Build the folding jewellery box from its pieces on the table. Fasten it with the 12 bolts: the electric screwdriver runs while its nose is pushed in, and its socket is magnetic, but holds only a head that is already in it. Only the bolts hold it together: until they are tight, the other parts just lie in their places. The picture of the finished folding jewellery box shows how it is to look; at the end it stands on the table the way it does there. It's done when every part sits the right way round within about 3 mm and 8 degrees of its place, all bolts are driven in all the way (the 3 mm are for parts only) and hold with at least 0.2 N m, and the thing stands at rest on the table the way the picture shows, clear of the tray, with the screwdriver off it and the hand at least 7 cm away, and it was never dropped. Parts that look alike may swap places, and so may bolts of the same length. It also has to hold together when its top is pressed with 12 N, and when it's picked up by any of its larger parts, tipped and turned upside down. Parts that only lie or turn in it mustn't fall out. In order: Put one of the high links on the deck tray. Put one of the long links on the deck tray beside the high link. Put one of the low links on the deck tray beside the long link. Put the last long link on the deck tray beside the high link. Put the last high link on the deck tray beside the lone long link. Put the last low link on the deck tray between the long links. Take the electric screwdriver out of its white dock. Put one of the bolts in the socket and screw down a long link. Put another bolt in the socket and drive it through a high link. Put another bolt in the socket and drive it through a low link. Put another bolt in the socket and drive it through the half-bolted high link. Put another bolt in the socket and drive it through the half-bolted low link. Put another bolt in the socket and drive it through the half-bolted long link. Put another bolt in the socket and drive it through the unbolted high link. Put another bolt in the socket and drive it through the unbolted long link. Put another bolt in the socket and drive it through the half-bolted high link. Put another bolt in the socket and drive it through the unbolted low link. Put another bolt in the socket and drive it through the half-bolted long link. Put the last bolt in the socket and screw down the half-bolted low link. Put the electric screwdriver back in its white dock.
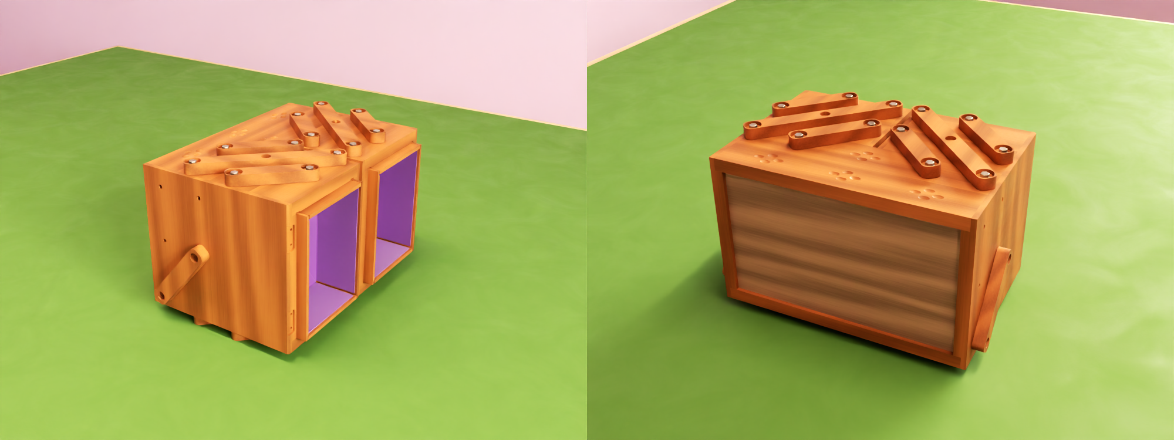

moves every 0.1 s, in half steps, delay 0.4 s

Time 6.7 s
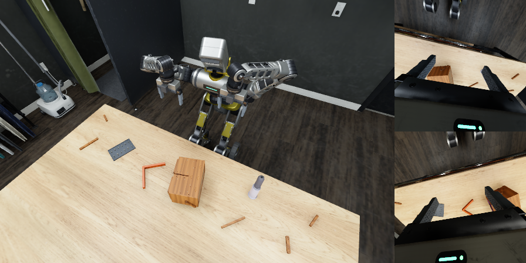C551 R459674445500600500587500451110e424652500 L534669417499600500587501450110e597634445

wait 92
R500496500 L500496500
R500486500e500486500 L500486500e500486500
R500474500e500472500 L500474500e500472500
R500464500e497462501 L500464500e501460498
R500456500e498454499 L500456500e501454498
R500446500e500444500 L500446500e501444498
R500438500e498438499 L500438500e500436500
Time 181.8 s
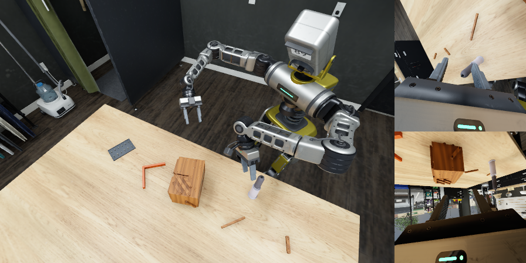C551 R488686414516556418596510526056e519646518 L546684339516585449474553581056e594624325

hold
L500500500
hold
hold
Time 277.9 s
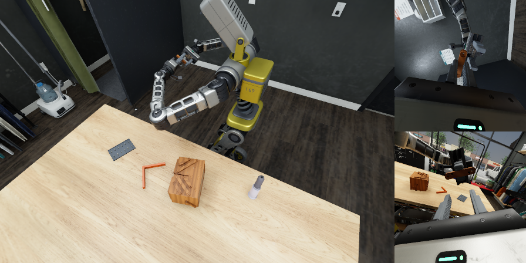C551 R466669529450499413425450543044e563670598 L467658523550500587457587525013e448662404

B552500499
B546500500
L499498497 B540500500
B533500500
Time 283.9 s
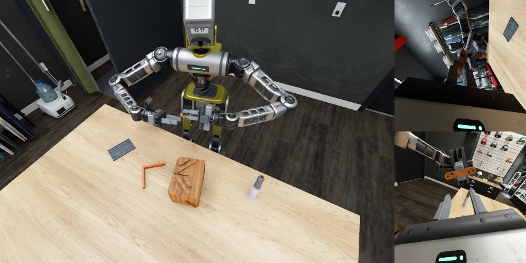C551 R471669404597500474477450417044e380670480 L477658406404500526487587452013e597661417

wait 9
R493500503500500500505 L499502497496500500500
R481500507 L499506495487500499500
R459500517500500500506 L496512488473502495500
R436498529 L494518480456504492500
R419498538500500500505 L494522475442506491500
R410500541 L494526471435508489500
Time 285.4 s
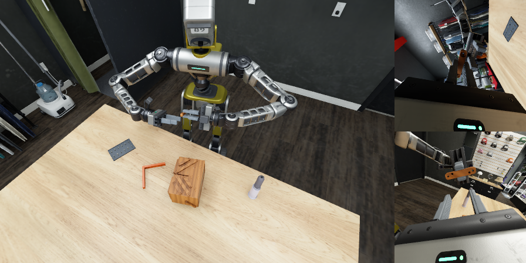C551 R471669405597500474477450416045e380670480 L477659406403500526487586451013e597661417

R413502539 L494528468433512487500
R425502534 L494528468433516487500
R445502525 L493528470433520487500
R465500516 L494528468433522487500
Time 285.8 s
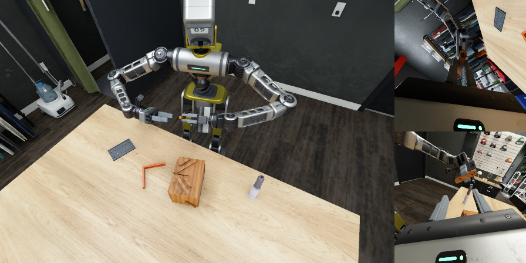C551 R458669410596500474477450416056e376667491 L476662402405513527489567427013e595658415

R481500507 L496528467436526487500
R492502502 L498528468438530486500
L497528470440534487500
R500500500 L495530469441536485500
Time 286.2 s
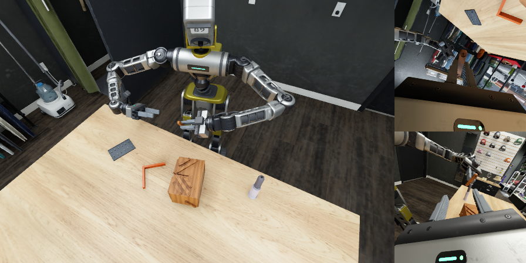C551 R441669418596500474477450417056e373662502 L474668395410536525483524404013e589654411

L497530470442540484500
L497530470444542485500
L497530470448544485500
L499532471452548483500
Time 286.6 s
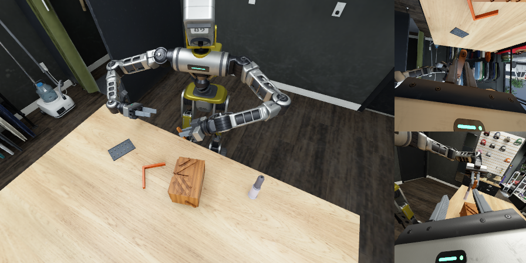C551 R439669419597500474477450417056e373661504 L474675388420556523461481410013e582650407

L500532472453550481500
L500532472455552482500
L500530472459554482500
L500530472462556482500
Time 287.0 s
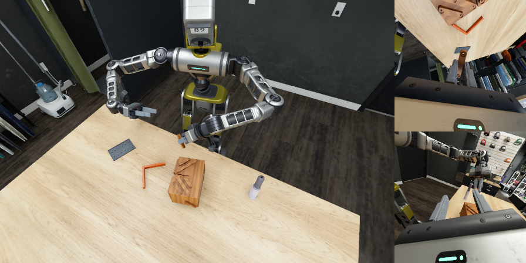C551 R439669419597500474477450416056e373661503 L473681382435574519432455442013e573648404

L499532474464558478500
L499534474467560478500
L500534477471562478500
L501534479475562476500
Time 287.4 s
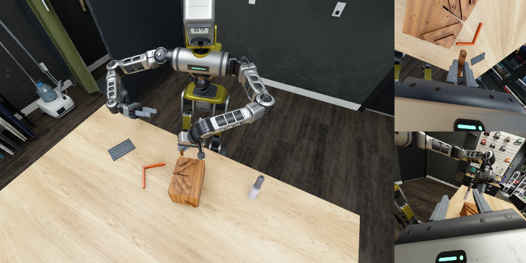C551 R439669419597500474477450416056e373661503 L473689375453587514412454490013e562646402

L501534482478562475500
L501536482482562475500
L502540485487556478500
L503544488493546481500
